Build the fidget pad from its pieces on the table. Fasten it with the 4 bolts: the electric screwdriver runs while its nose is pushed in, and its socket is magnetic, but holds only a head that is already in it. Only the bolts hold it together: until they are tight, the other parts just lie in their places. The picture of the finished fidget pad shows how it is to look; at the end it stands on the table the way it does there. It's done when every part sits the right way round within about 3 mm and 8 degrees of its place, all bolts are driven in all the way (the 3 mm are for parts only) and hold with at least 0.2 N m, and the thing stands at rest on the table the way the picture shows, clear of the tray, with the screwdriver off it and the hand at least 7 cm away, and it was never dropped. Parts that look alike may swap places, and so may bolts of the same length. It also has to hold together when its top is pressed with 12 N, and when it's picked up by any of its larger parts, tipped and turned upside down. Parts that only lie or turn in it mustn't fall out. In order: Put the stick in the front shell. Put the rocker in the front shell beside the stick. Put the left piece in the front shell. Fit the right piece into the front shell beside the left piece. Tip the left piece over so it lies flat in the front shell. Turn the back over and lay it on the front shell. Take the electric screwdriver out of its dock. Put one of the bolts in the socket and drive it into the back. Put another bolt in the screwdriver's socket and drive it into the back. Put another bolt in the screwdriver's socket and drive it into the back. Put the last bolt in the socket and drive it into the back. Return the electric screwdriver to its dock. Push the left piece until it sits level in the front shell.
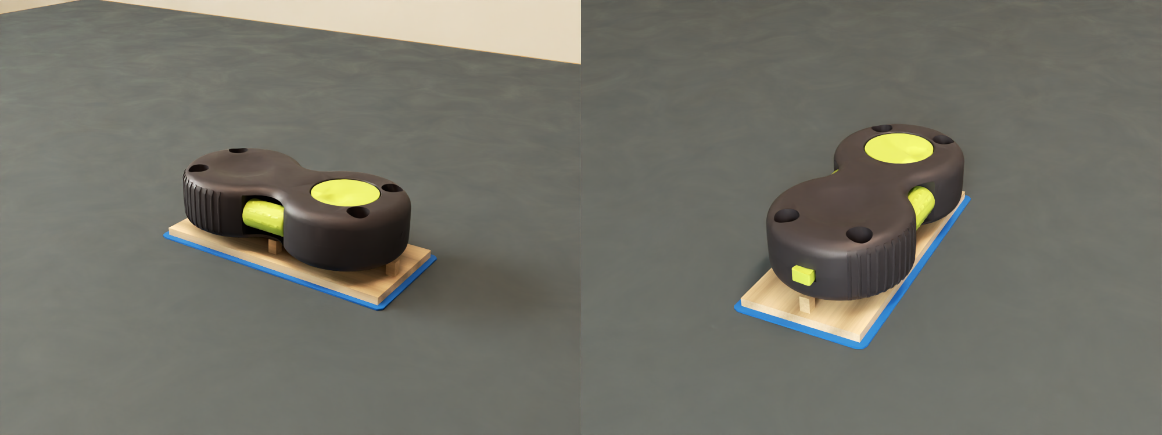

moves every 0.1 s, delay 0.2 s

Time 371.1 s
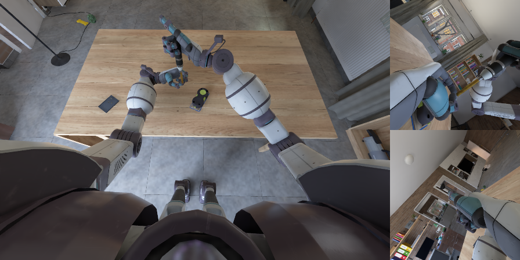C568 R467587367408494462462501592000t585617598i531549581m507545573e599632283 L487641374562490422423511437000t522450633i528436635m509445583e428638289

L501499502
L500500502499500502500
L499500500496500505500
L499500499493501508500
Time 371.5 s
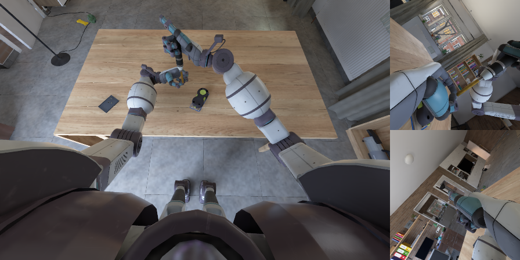C568 R467587367408494462462501592000t585617598i531549581m507545573e599632283 L488641375562490422423511437000t522450633i528436635m509445583e428638290

L499500498492501510500
L499500498492500510500
L498500497493500510500
L499500497495500507500
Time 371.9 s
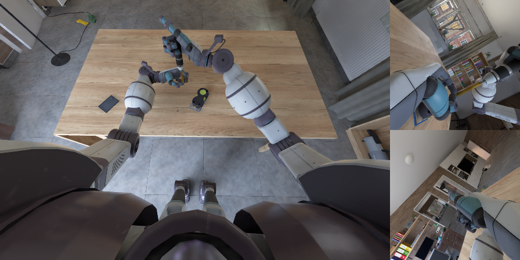C568 R467587367408494462462501592000t585617598i531549581m507545573e599632283 L487641374562490423422496438000t522450633i528436635m509445583e425638289

hold
L499500499499500501500
hold
hold
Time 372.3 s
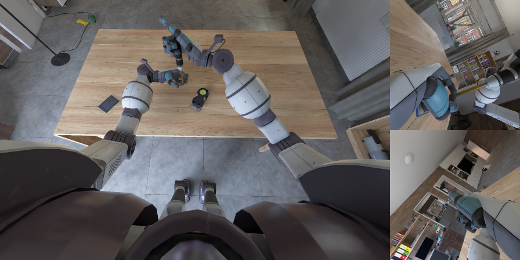C568 R467587367408494462462501592000t585617598i531549581m507545573e599632284 L487641374563490423423486438000t522450633i528436635m509445583e422638288

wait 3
L500498500m500500501
L500497500m500500502
L500495500
L500495499m500500502
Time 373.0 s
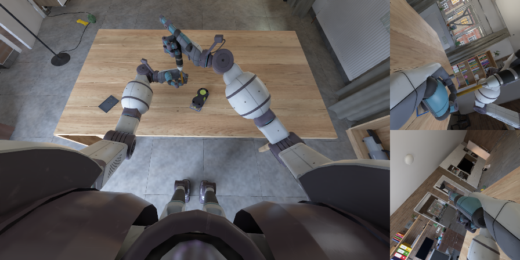C568 R467587367408494462462501592000t585617598i532549581m507545573e599632284 L487641374563490423423486438000t521450633i528436635m509445584e421638287

Lt504496498
Li501504497
L500497500t504495498i501505497m500500499
hold
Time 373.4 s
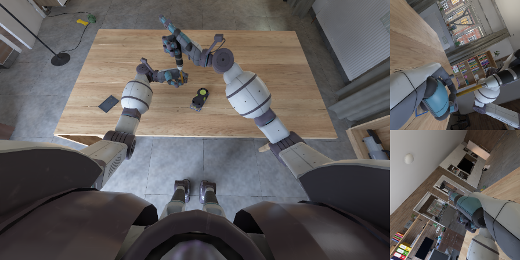C568 R467586367408495462462501592000t585617598i532549581m507545573e599632284 L487640374563490423423486438000t521450633i528436635m509445586e421638287

L500497500t504494497i501506497m500500498
Lm500500498
L500497500t504493497i501507496m500500498
Lt504493496m500500498
